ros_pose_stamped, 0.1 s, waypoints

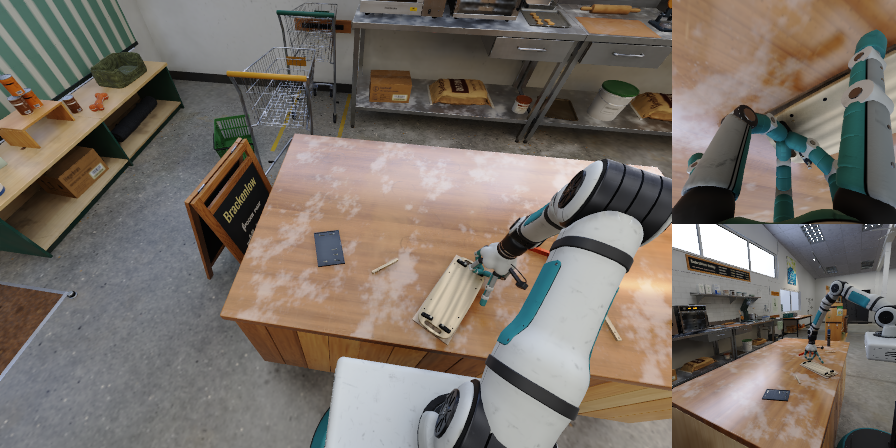R 567 -214 28, 6 9 -99, 42 90 11, 1, tips 0 -8 132, 106 -34 135, 5 7 132, -6 7 132, -109 -36 133. Base. Camera 18 196 900, 61 9 -78, 15 -99 0
pose: {position: {x: 0.5669, y: -0.2136, z: 0.0280}, orientation: {x: 0.218, y: 0.974, z: 0.050, w: 0.019}}
gripper: {position: 0.0013}
thumb: {thumb_x: 0.0000, thumb_y: -0.0080, thumb_z: 0.1320}
index: {index_x: 0.1059, index_y: -0.0342, index_z: 0.1355}
middle: {middle_x: 0.0054, middle_y: 0.0069, middle_z: 0.1317}
ring: {ring_x: -0.0057, ring_y: 0.0072, ring_z: 0.1321}
little: {little_x: -0.1093, little_y: -0.0355, little_z: 0.1325}
base: {forward: 0.0000, left: 0.0000, turn_left: 0.000}

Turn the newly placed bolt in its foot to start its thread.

pose: {position: {x: 0.5679, y: -0.2141, z: 0.0283}, orientation: {x: 0.218, y: 0.974, z: 0.050, w: 0.019}}
gripper: {position: 0.0000}
thumb: {thumb_x: 0.0000, thumb_y: -0.0077, thumb_z: 0.1319}
index: {index_x: 0.1093, index_y: -0.0352, index_z: 0.1325}
middle: {middle_x: 0.0050, middle_y: 0.0066, middle_z: 0.1313}
ring: {ring_x: -0.0052, ring_y: 0.0068, ring_z: 0.1317}
little: {little_x: -0.1095, little_y: -0.0354, little_z: 0.1326}
base: {forward: 0.0000, left: -0.0002, turn_left: 0.000}
